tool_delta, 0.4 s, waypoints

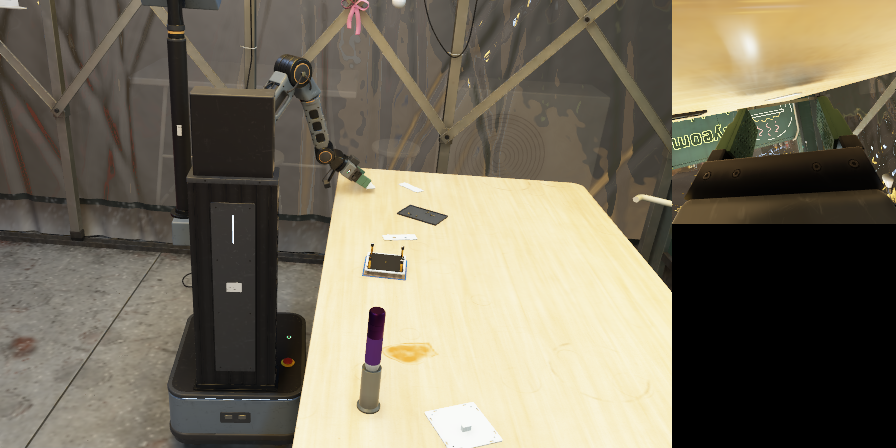R 143 813 2219, 79 58 22, -24 -4 97, 73. Base. Camera 1613, 2 41 91, 100 -5 0

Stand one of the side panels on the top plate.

R481426472518498547494 B500500500
